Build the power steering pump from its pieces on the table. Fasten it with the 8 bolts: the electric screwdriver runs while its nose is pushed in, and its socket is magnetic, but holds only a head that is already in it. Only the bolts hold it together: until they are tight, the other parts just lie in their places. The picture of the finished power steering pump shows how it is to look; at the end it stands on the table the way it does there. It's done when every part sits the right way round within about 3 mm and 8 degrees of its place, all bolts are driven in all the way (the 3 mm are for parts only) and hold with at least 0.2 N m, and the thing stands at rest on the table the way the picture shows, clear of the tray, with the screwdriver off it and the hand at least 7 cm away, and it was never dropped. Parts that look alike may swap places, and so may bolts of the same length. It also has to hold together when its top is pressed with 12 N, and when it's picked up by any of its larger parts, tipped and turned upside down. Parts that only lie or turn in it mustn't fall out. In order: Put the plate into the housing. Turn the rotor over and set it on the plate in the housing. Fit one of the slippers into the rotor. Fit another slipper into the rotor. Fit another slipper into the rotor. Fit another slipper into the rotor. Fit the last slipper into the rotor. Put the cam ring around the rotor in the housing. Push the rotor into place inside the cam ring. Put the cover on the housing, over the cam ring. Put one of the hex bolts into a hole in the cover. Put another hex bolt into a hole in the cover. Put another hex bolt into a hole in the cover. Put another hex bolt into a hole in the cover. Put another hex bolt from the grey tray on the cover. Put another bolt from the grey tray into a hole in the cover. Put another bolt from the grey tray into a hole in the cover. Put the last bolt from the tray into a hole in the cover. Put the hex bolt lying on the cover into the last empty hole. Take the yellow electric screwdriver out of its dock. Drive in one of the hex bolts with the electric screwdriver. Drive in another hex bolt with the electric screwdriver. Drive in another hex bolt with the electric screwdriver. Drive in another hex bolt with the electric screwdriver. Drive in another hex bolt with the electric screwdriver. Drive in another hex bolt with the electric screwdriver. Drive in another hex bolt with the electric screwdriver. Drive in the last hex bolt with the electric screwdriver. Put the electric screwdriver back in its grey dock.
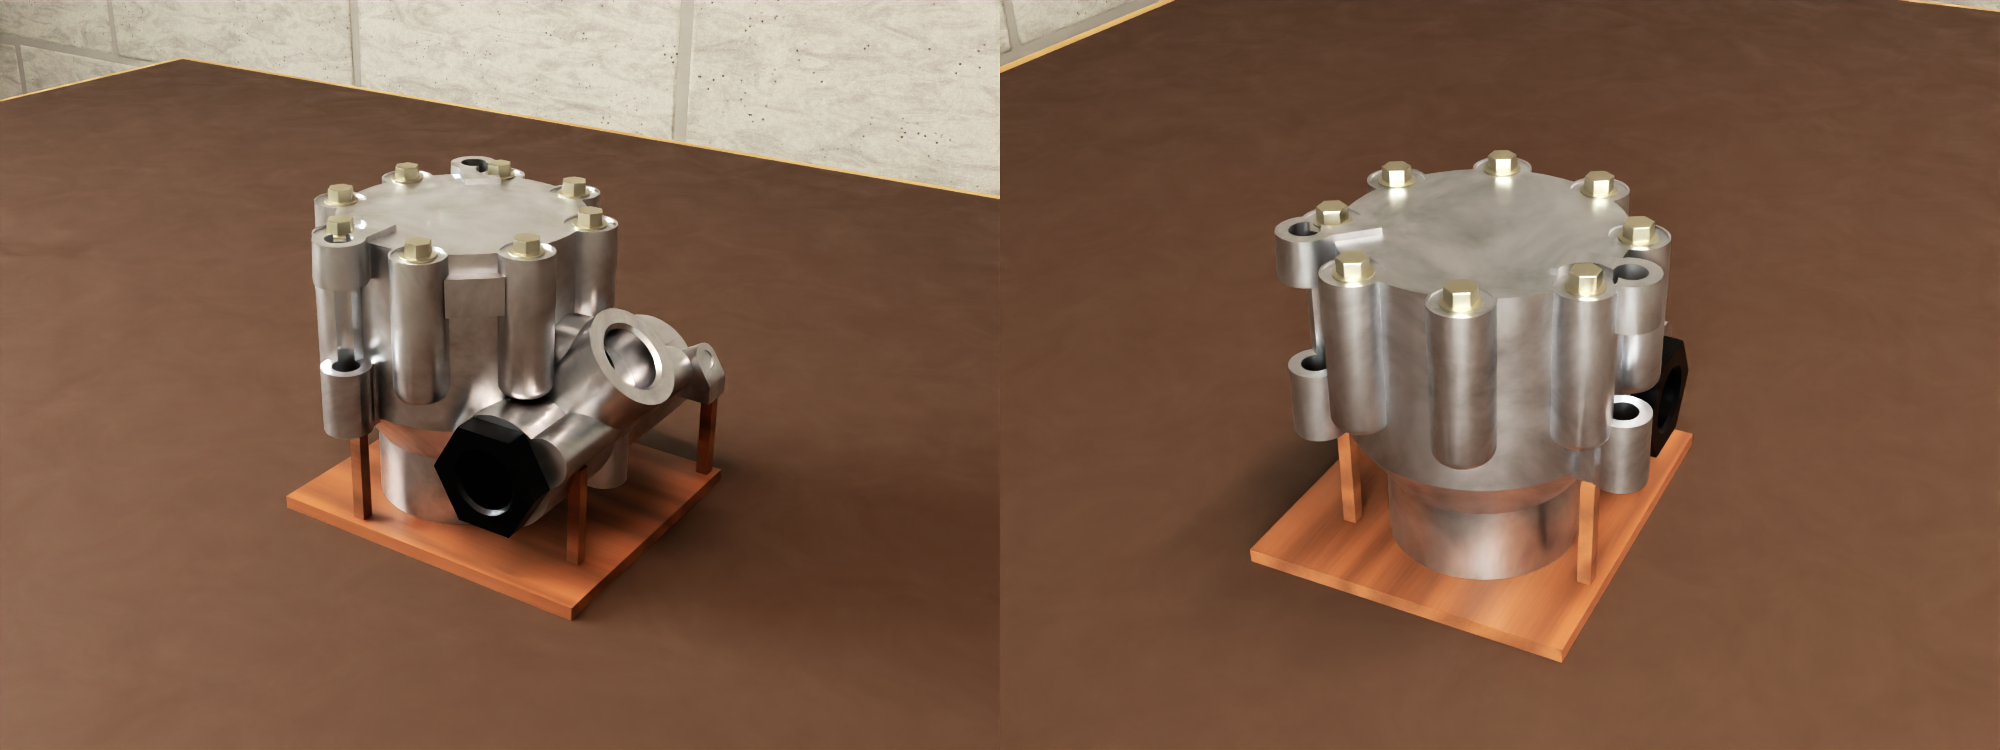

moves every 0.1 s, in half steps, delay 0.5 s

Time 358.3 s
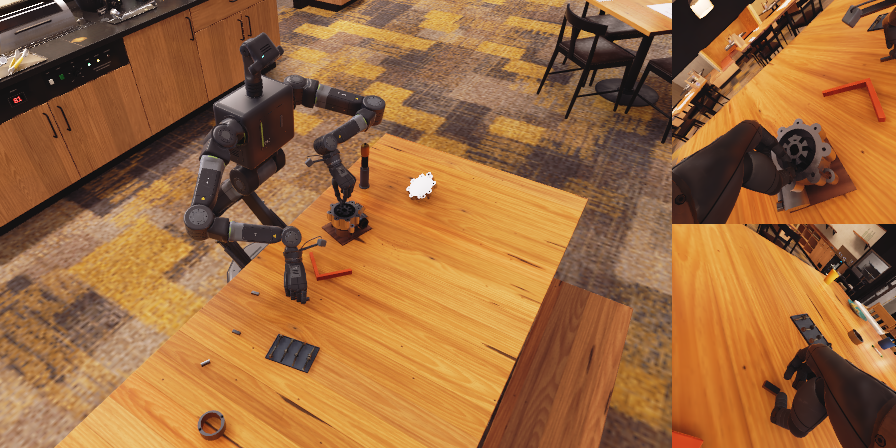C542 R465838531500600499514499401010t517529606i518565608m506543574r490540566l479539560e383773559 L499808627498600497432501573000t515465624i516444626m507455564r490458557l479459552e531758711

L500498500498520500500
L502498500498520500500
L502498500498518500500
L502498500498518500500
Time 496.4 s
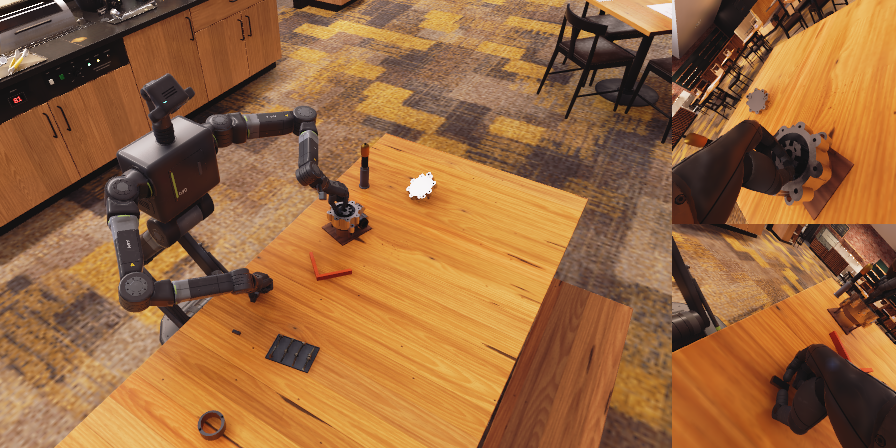C542 R425844539500600501534499594003t517534606i518560608m507544574r490540566l479539560e351776487 L497810617501600508405503468000t516463623i516444625m506456564r490458557l479459552e463755684

Rt501506497i501495497
Rm500500497r500500497l501500497
Rt500506498i501494497m500500497r500500497
Rm500500497r500500497l501501498
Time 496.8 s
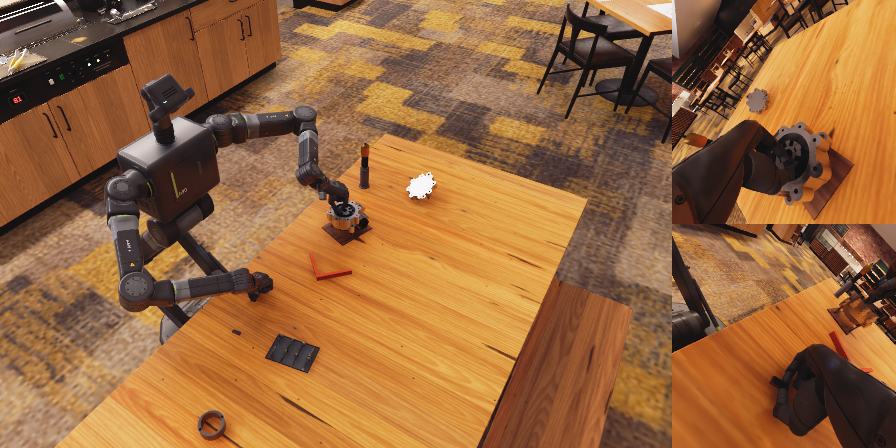C542 R425844539500600501534499594002t517533607i518557608m507544574r490540566l479539560e351776487 L497810617501600508405503468000t516463623i516444625m506456564r490458557l479459552e463755684

Rm500500497r500500497l500500498
Rm500500497l500500498
Rm500500497r500501497l500500498
Rm500500497
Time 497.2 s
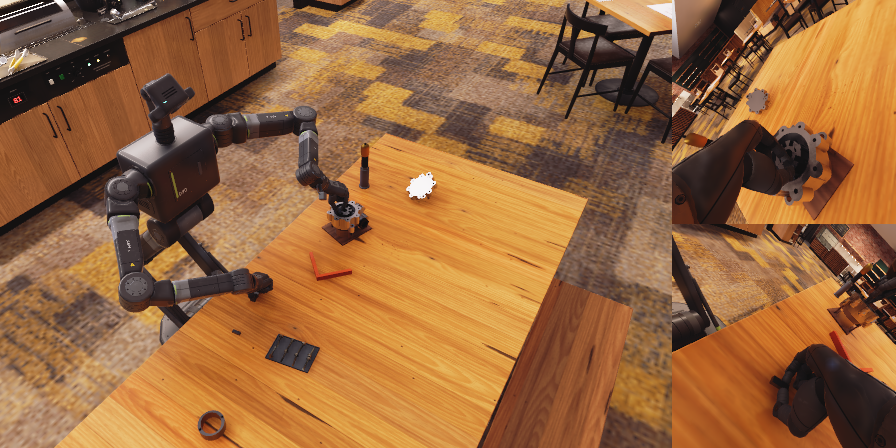C542 R425844539500600501534499594000t518535606i519556607m507544570r490540562l479539556e351776487 L497810617501600508405503468000t516463623i516444625m506456564r490458557l479459552e463755684

Rm500500497l500501499
Rm500501498r499501499l500501499
Lt500495499
Rr500501499l500501499
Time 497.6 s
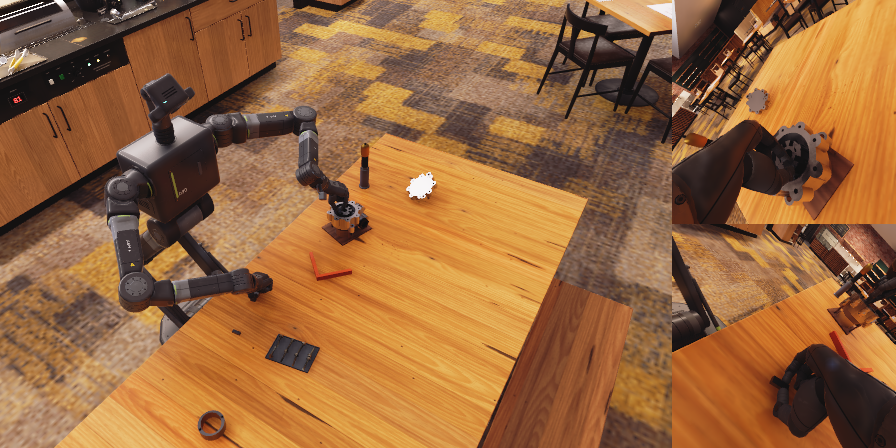C542 R425844539500600501534499594000t518535606i519556608m507544566r490540559l479539553e351776487 L497810617501600508405503468000t516463623i516444625m506456564r490458557l479459552e463755684

Rr500501499 Lt500494498
Rl500501499
Rr500501499
hold
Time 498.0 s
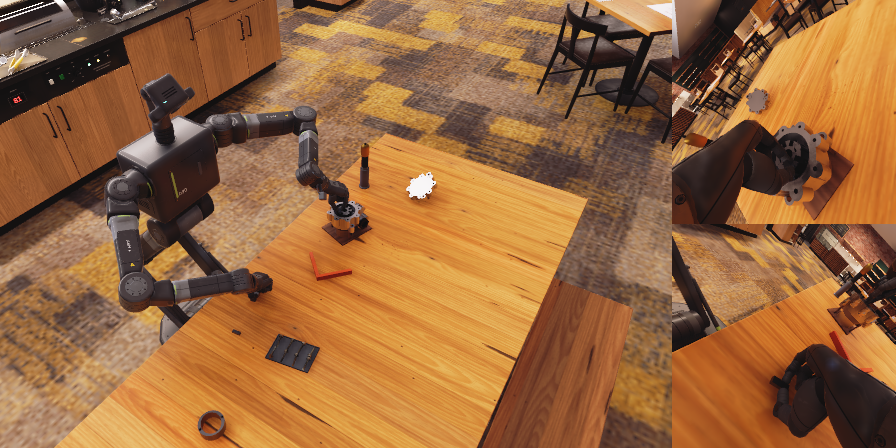C542 R425844539500600501534499594001t518535606i519556608m507545563r490541557l479540552e351776487 L497810617501600508405503468000t516463623i516444625m506456564r490458557l479459552e463755684

hold
hold
hold
hold
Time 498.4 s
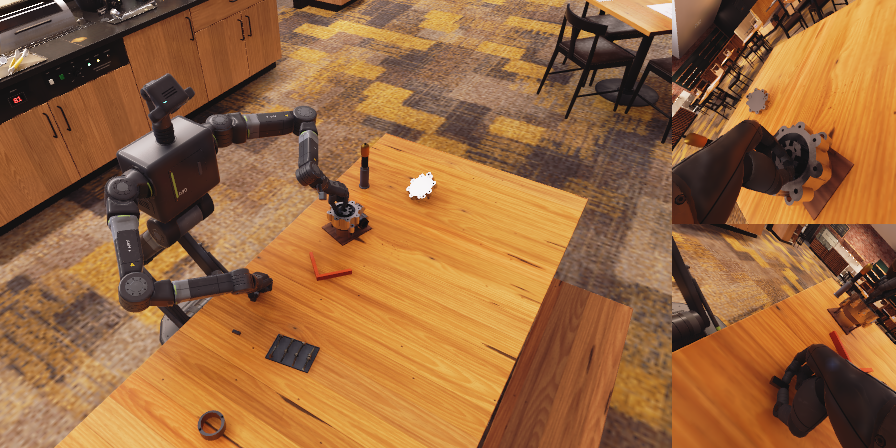C542 R425844539500600501534499594001t517535606i519556608m507545563r490542556l479542551e351776487 L497810617501600508405503468000t515463624i516445625m506456564r490458557l479459552e463755684

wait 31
Ri501493496
hold
hold
hold
hold
hold
hold
hold
hold
Rt500505498
hold
hold
hold
hold
Lt501494499
hold
Lt501494498
Li501505499
hold
Li501506498
hold
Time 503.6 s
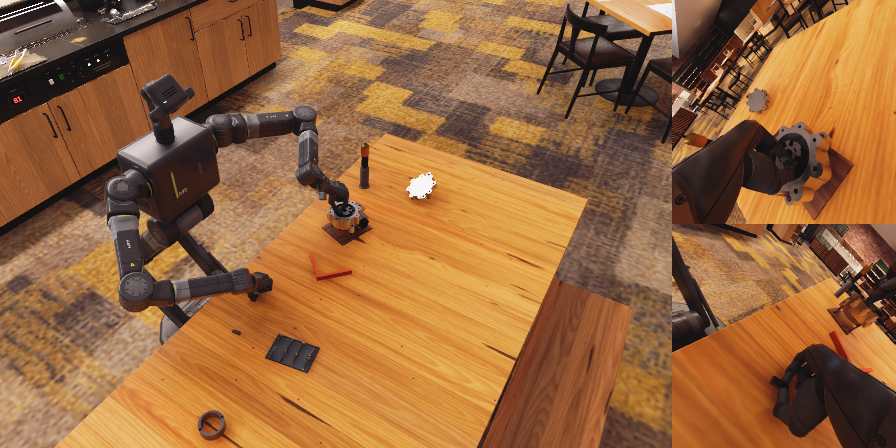C542 R425844539500600501534499594001t517535606i519556608m507545563r490543556l478542551e351776487 L497810617501600508405503468000t515463624i516445625m506456564r490458557l479459552e463755684

hold
Lt501496499i501505499
R498496500 Lt500498500i500502500
R498492500 Lt500501500i500499500
